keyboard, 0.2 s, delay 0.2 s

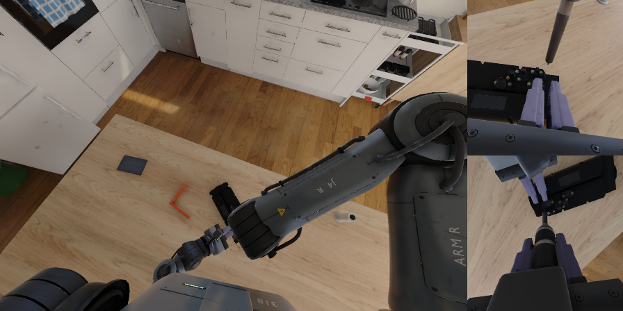R 40 592 -18, 0 100 1, -37 -1 93, 30. L 0 743 -39, 70 61 37, 46 0 -89, 11. Base. Head 10 68. Camera 861, 0 93 38, 100 0 0

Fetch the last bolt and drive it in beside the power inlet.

R> d2 f17 s2 j1 x29 L> a5 r1 s4
